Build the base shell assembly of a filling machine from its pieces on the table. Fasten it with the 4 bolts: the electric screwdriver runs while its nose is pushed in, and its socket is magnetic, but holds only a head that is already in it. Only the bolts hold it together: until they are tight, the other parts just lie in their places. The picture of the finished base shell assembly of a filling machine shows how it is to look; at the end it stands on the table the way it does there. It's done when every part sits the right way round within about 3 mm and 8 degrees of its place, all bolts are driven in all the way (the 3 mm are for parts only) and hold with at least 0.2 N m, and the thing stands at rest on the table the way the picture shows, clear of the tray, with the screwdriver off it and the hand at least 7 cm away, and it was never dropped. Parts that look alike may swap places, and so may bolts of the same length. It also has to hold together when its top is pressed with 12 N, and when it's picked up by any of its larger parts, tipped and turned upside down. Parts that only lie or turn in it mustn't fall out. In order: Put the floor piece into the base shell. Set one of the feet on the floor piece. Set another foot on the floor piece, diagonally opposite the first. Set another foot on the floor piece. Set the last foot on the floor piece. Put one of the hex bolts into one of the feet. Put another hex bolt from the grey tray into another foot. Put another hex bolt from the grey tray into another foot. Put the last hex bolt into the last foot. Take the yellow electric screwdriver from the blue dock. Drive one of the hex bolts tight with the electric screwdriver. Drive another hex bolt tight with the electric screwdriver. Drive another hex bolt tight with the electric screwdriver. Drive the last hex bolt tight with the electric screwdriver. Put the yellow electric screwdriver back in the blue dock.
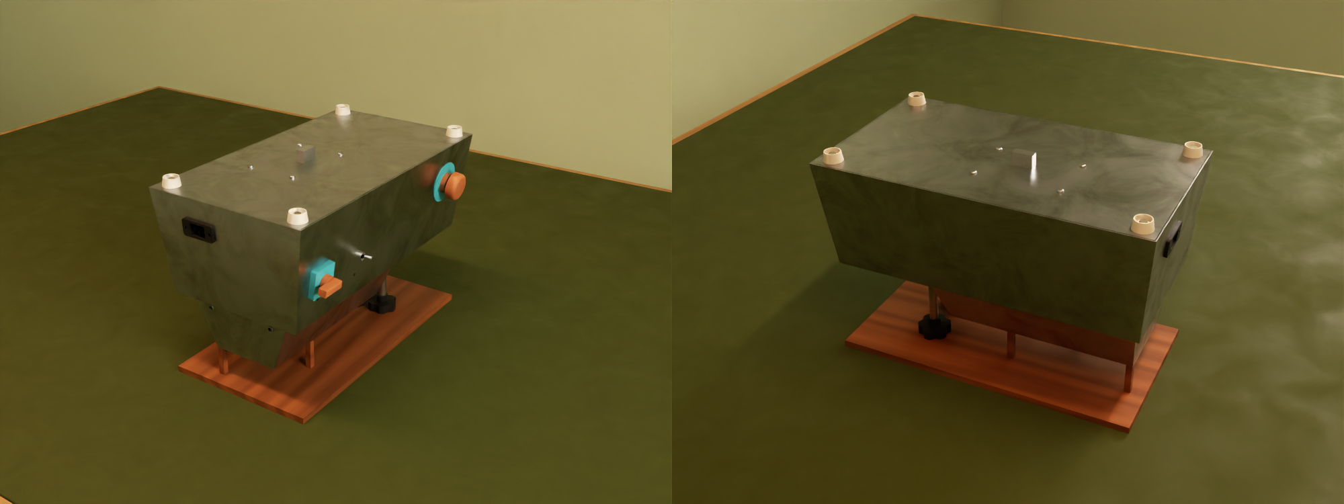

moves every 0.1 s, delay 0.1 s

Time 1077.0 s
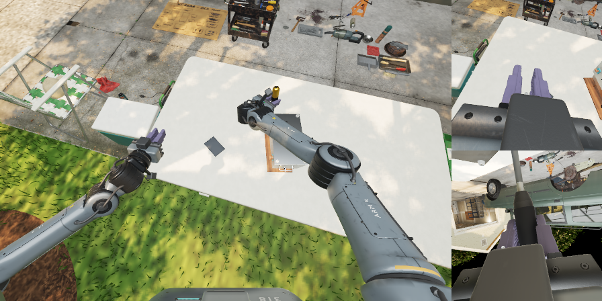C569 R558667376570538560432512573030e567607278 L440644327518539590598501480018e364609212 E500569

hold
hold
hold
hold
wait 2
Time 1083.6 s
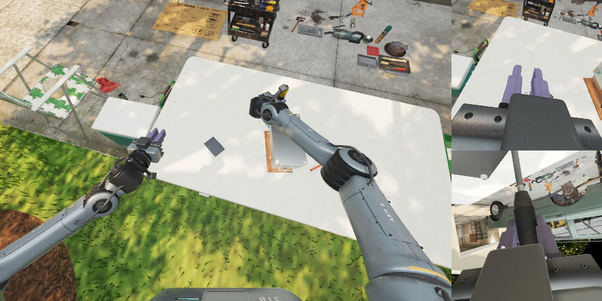C569 R565669378562554558431502572030e577608276 L440644327518539590598501480018e364609212 E500569

hold
hold
hold
hold
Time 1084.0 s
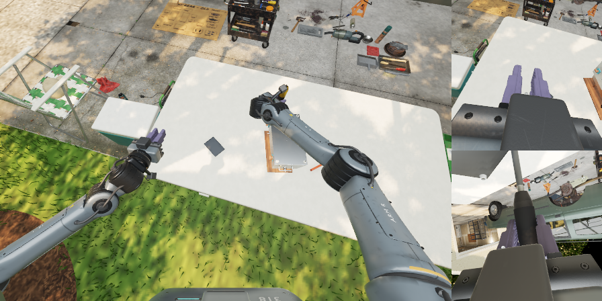C569 R565669378561554558430502572030e578608276 L440644327518539590598501480018e364609212 E500569

hold
hold
Re496491506
hold
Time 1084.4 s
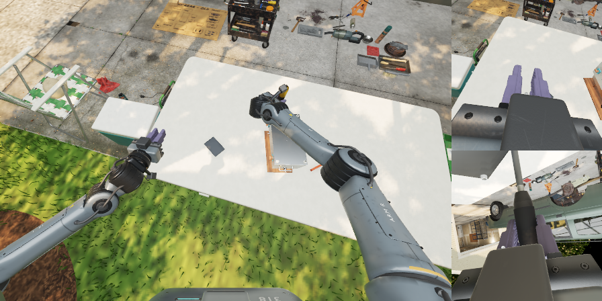C569 R565669378562554557431502572030e577608276 L440643327518539590598501480018e364609212 E500569

hold
R500504498
hold
hold
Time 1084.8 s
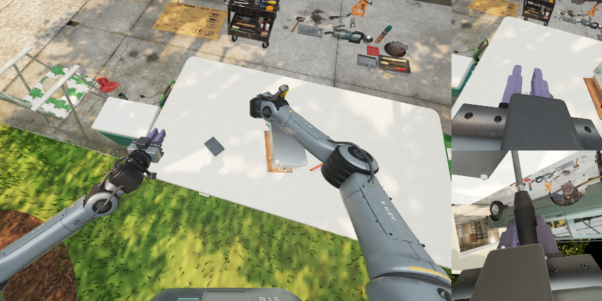C569 R565669378562554558431502572030e576606278 L440643327518539590598501480018e364609212 E500569

hold
hold
hold
hold
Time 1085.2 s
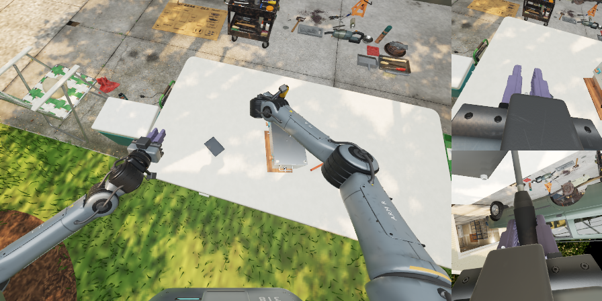C569 R565669378562554558431501572030e577606278 L440643327518539590598501480018e364609212 E500569

hold
hold
hold
hold
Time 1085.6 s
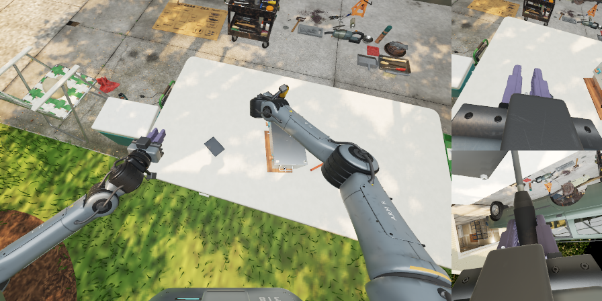C569 R565669378562554558431502572030e577606278 L440643327518539590598501480018e364609212 E500569

hold
hold
hold
hold
hold
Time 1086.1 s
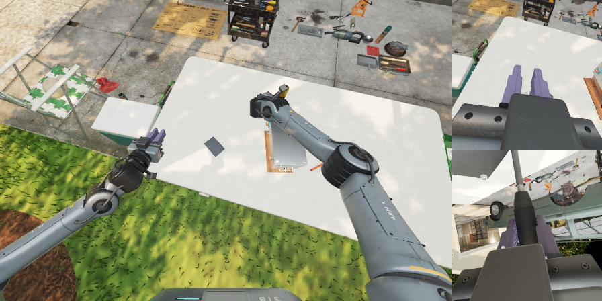C569 R565669378562554558431501572030e577606278 L440643327518539590598501480018e364609212 E500569

hold
hold
hold
hold
hold
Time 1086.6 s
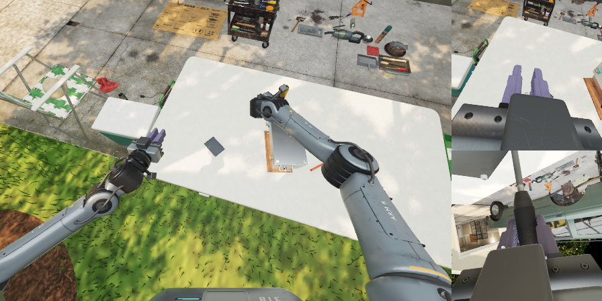C569 R565669378562554558431501572030e577606278 L440643327518539590598501480018e364609212 E500569

hold
hold
hold
hold
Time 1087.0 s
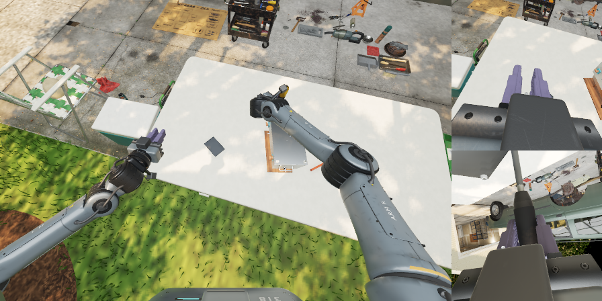C569 R565669378562554558431501572030e577606278 L440643327518539590598501480018e364609212 E500569

hold
hold
hold
hold
hold
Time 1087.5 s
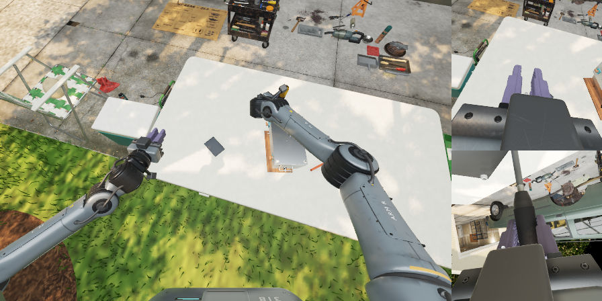C569 R565669378562554558431501573030e577606278 L440643327518539590598501480018e364609212 E500569

hold
hold
hold
hold
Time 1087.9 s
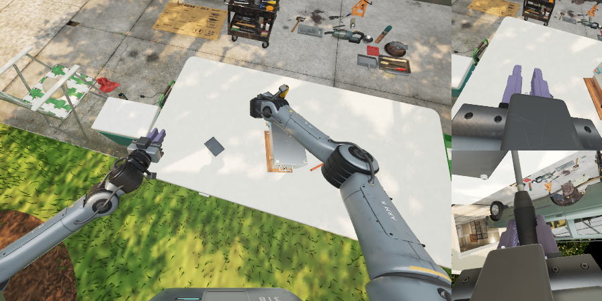C569 R565669378562554558431501572030e577606278 L440643327518539590598501480018e364609212 E500569

hold
hold
hold
hold
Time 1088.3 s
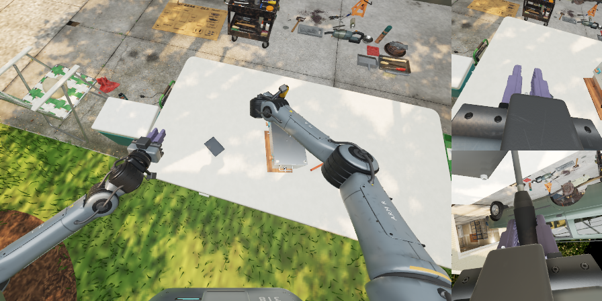C569 R565669378562554558431501572030e577606278 L440643327518539590598501480018e364609212 E500569

hold
hold
hold
hold
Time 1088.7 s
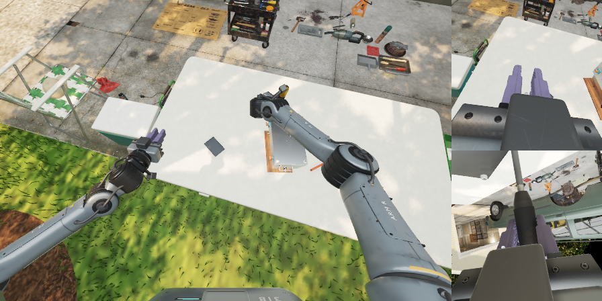C569 R565669378562554558431501572030e577606278 L440643327518539590598501480018e364609212 E500569

hold
hold
hold
hold
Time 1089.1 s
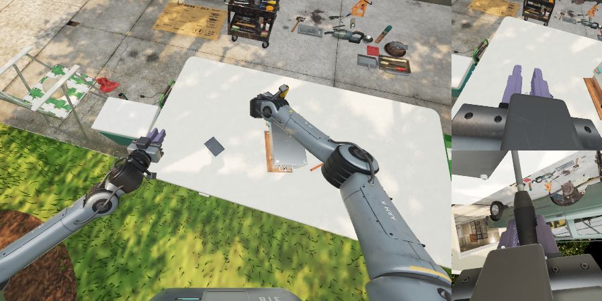C569 R565669378562554558431501573030e577606278 L440643327518539590598501480018e364609212 E500569

hold
hold
hold
hold
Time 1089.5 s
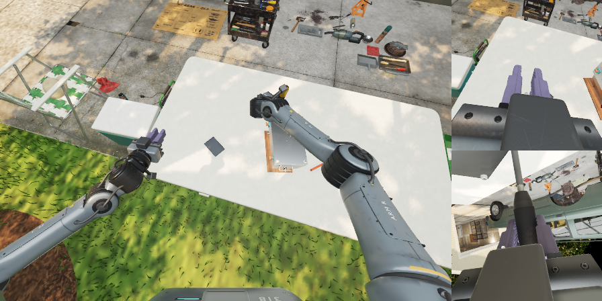C569 R565669378562554558431501573030e577606278 L440643327518539590598501480018e364609212 E500569

hold
hold
hold
hold
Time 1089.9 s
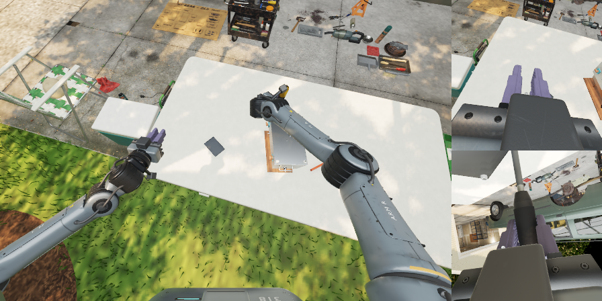C569 R565669378562554558431501573030e577606278 L440643327518539590598501480018e364609212 E500569

hold
hold
hold
hold
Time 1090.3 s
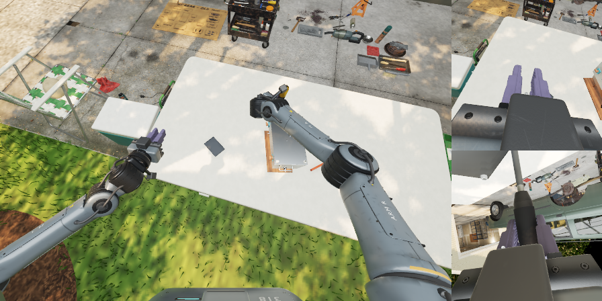C569 R565669378562554558431501573030e577606278 L440643327518539590598501480018e364609212 E500569

hold
hold
hold
hold
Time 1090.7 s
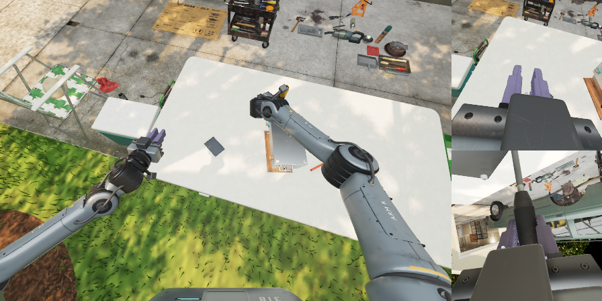C569 R565669378562554558431501573030e577606278 L440643327518539590598501480018e364609212 E500569

hold
hold
hold
hold
hold
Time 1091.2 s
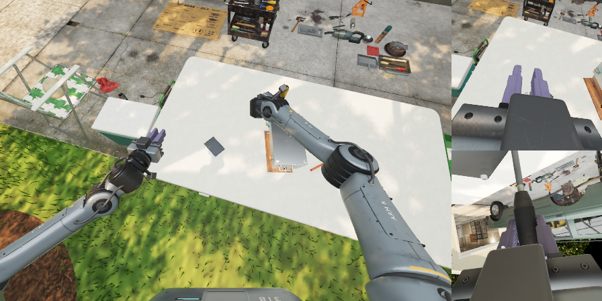C569 R565669378562554558431501573030e577606278 L440643327518539590598501480018e364609212 E500569

hold
hold
hold
hold
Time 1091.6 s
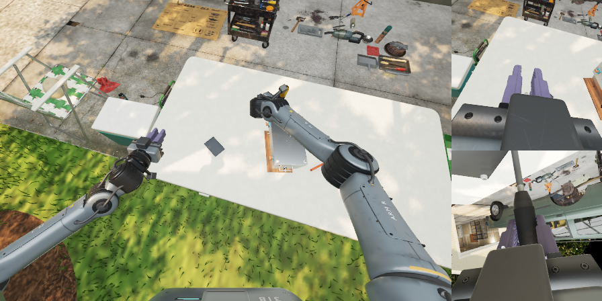C569 R565669378562554558431501573030e577606278 L440643327518539590598501480018e364609212 E500569

hold
hold
hold
hold
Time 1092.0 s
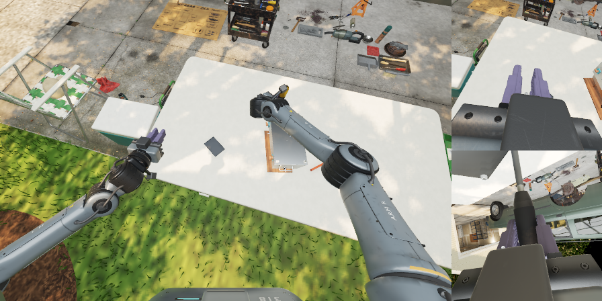C569 R565669378562554558431501573030e577606278 L440643327518539590598501480018e364609212 E500569

hold
hold
hold
hold
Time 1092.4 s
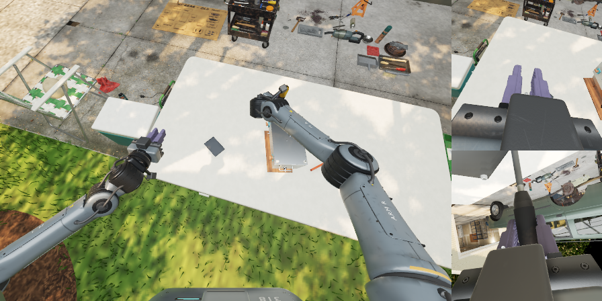C569 R565669378562554558431501573030e577606278 L440643327518539590598501480018e364609212 E500569

hold
hold
hold
hold
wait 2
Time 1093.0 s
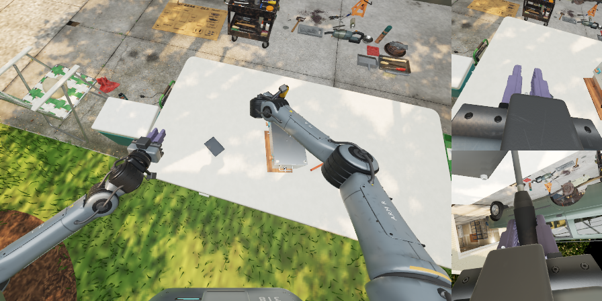C569 R565669378562554558431501573030e577606278 L440643327518539590598501480018e364609212 E500569

hold
hold
hold
hold
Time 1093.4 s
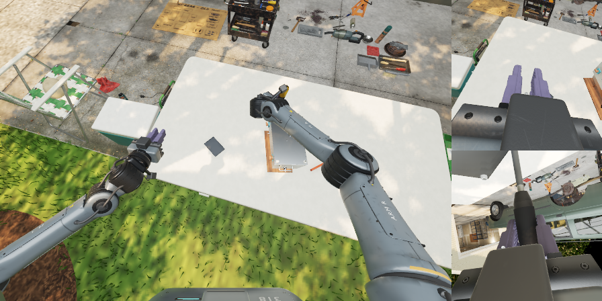C569 R565669378562554558431501573030e577606278 L440643327518539590598501480018e364609212 E500569

hold
hold
hold
hold
hold
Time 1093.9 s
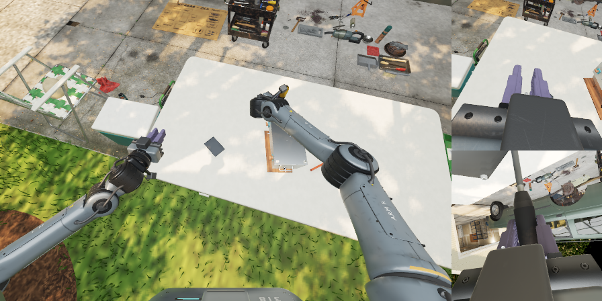C569 R565669378562554558431501573030e577606278 L440643327518539590598501480018e364609212 E500569

hold
hold
hold
hold
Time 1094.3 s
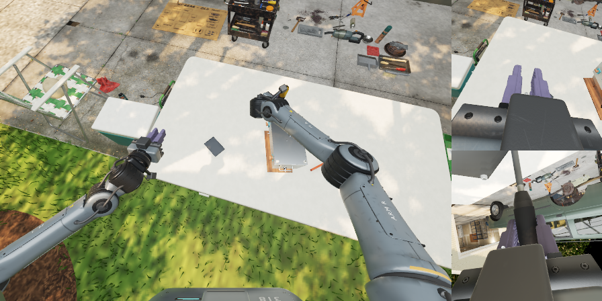C569 R565669378562554558431501573030e577606278 L440643327518539590598501480018e364609212 E500569

hold
hold
hold
hold
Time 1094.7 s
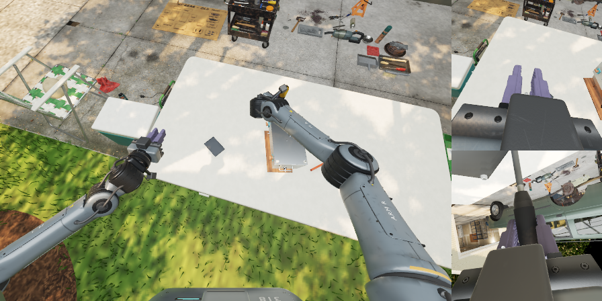C569 R565669378562554558431501573030e577606278 L440643327518539590598501480018e364609212 E500569

hold
hold
hold
hold
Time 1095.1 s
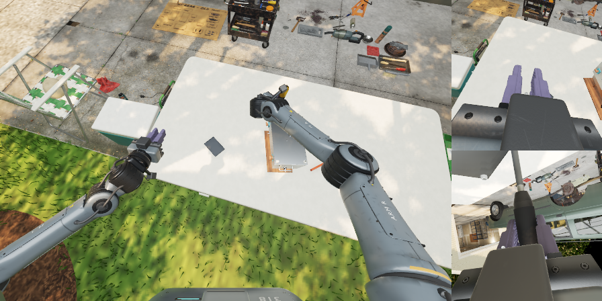C569 R565669378562554558431501573030e577606278 L440643327518539590598501480018e364609212 E500569

hold
hold
hold
hold
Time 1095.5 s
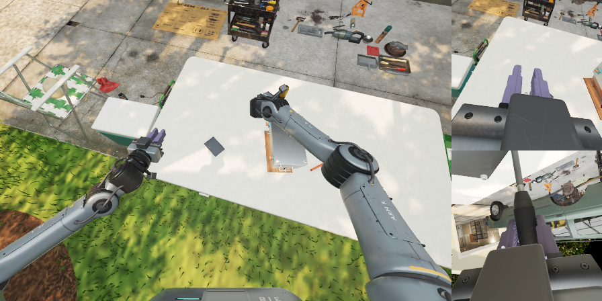C569 R565669378562554558431501573030e577606278 L440643327518539590598501480018e364609212 E500569

hold
hold
hold
hold
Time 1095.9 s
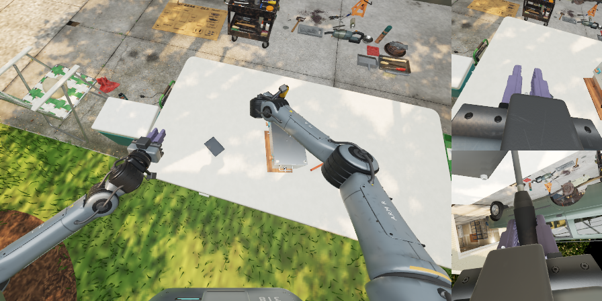C569 R565669378562554558431501573030e577606278 L440643327518539590598501480018e364609212 E500569

hold
hold
hold
hold
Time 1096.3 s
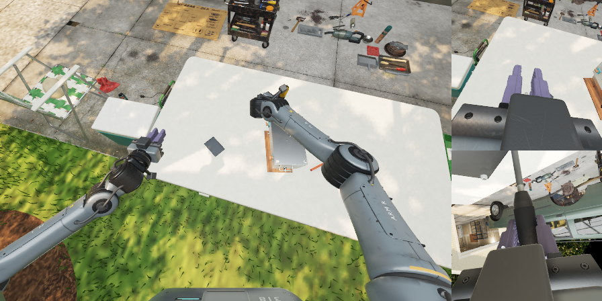C569 R565669378562554558431501573030e577606278 L440643327518539590598501480018e364609212 E500569

hold
hold
hold
hold
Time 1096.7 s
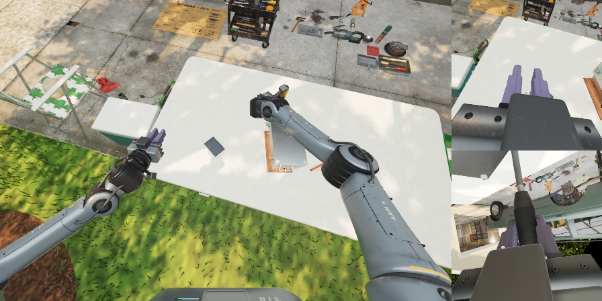C569 R565669378562554558431501573030e577606278 L440643327518539590598501480018e364609212 E500569

hold
hold
hold
hold
hold
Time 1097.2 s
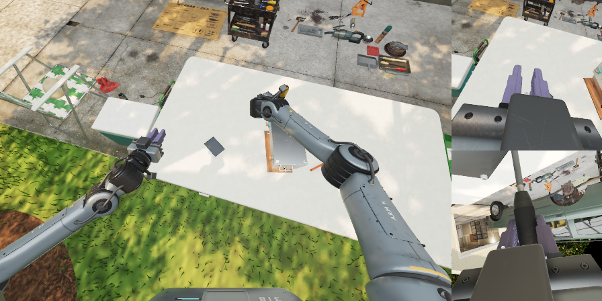C569 R565669378562554558431501573030e577606278 L440643327518539590598501480018e364609212 E500569

hold
hold
hold
hold
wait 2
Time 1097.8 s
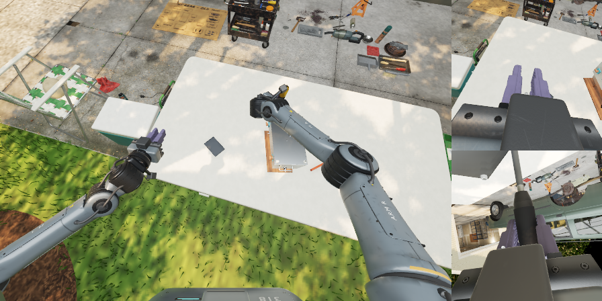C569 R565669378562554558431501573030e577606278 L440643327518539590598501480018e364609212 E500569

hold
hold
hold
hold
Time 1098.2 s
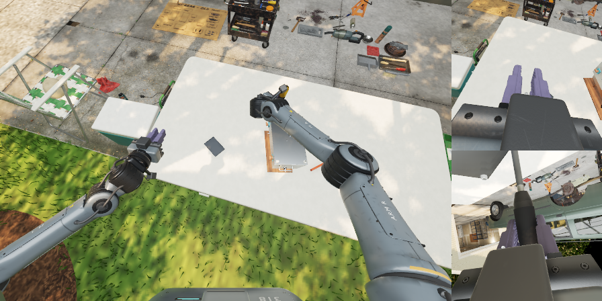C569 R565669378562554558431501573030e577606278 L440643327518539590598501480018e364609212 E500569

hold
hold
hold
hold
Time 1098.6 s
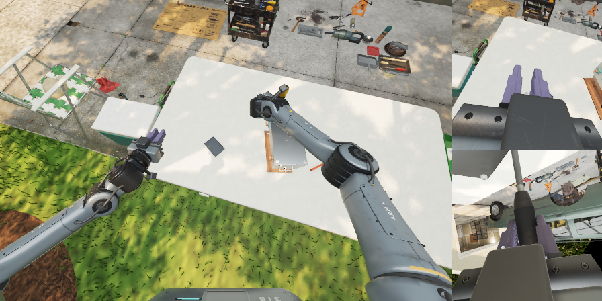C569 R565669378562554558431501573030e577606278 L440643327518539590598501480018e364609212 E500569

hold
hold
hold
hold
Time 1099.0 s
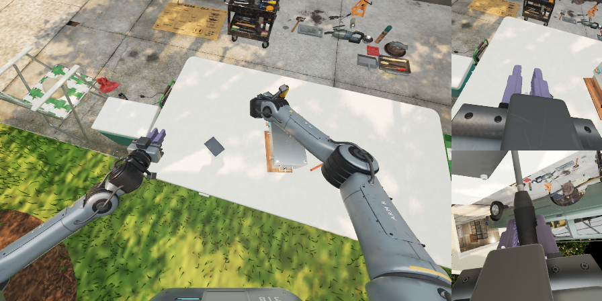C569 R565669378562554558431501573030e577606278 L440643327518539590598501480018e364609212 E500569

hold
hold
R500501499
R500495499
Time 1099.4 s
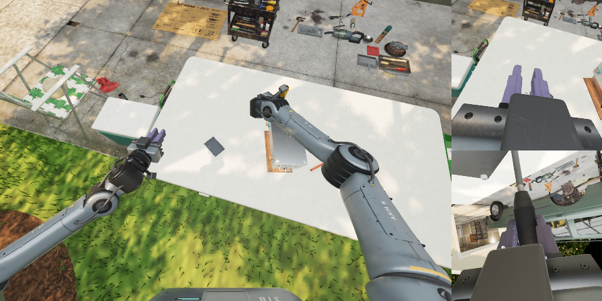C569 R565669378562554558431501573030e577606278 L440643327518539590598501480018e364609212 E500569

R500488499
R500482499499498500500
R500475497499495501500
R500471490499489501500
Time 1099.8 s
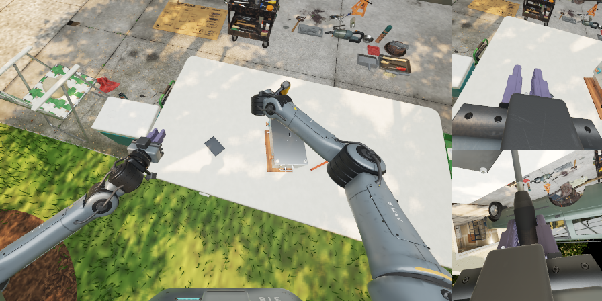C569 R565663377560555559429502571030e580605277 L440643327518539590598501480018e364609212 E500569

R500469480498483501500
R501470470499478501500
R500475462500475501500
R499482457500474500500
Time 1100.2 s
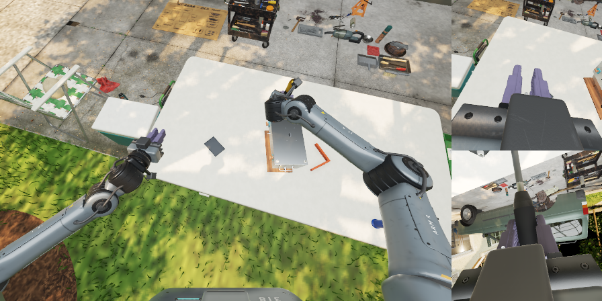C569 R565650367541556572413501548030e600602270 L440643327518539590598501479018e364609212 E500569

R498487455501474499500
R498491452502474499500
R499494448502478500500
R501499447501486500500
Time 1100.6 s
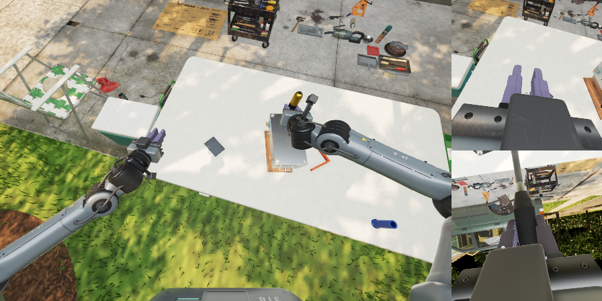C569 R565645347511555583401502512030e625589254 L440643327518539590598501479018e364609212 E500569

R501505448501493500500
R501512449501497500500
R502519454
R502526464
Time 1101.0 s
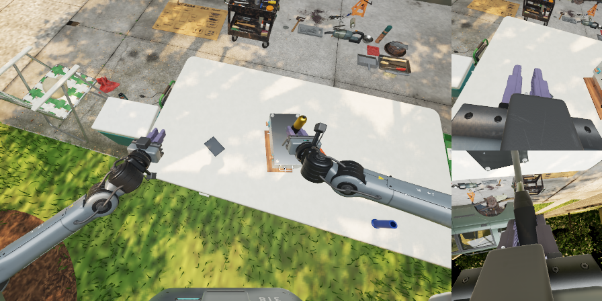C569 R565648324503554584400502502030e636585239 L440643327518539590598501479018e364609212 E500569

R502528476
R501524489
R501517498
R500508501
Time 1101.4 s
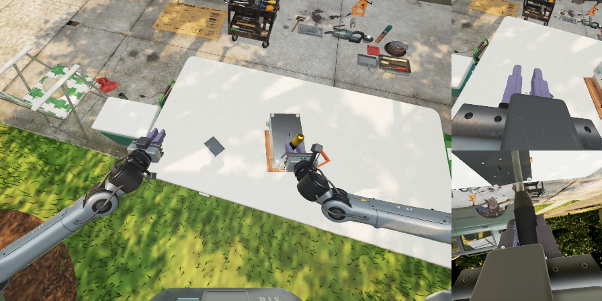C569 R566660315503554584400502502030e635591237 L440643327518539590598501480018e364609212 E500569

hold
hold
hold
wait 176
R496500498501500499500
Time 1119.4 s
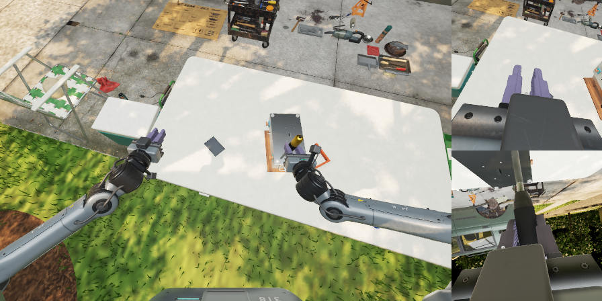C569 R566661315503554584400502502030e634592238 L440643327518539590598501480018e364609212 E500569

R492502496502500497500
R489504494502500495500
R489505494503500495500
R492507495502500496500
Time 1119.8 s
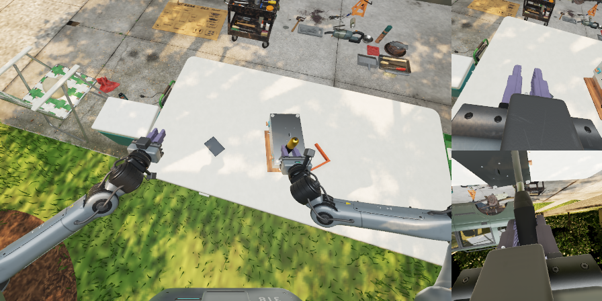C569 R563662314505552585400506502030e631597241 L440643327518539590598501480018e364609212 E500569

R495508496501501497500
R498507499
R498506500
R500503501
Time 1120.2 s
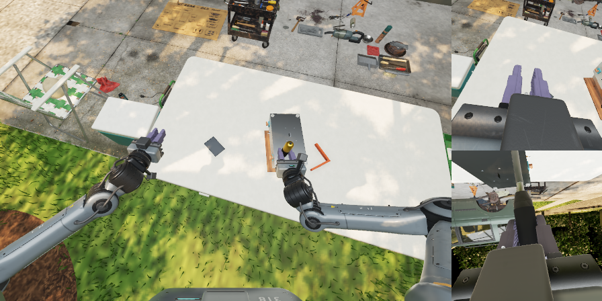C569 R560665312508551586401511503030e625603245 L440643327518539590598501480018e364609212 E500569

R500502500
hold
hold
hold
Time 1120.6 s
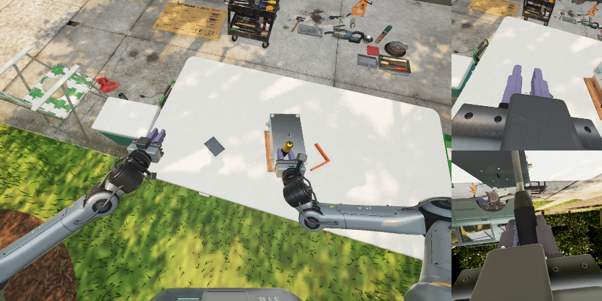C569 R560666312508550586401510503030e625604245 L440643327518539590598501480018e364609212 E500569

hold
hold
hold
hold
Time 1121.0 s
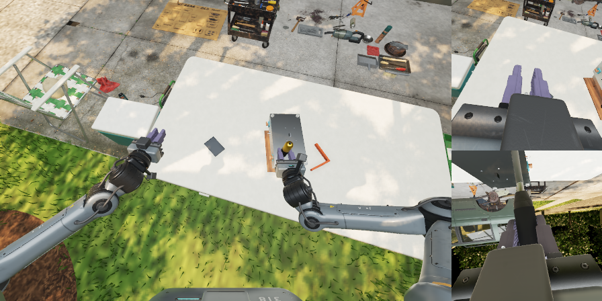C569 R560666312508550586401510503030e625604245 L440644327518539590598501480018e364609212 E500569

hold
R500500500
R500498500
hold
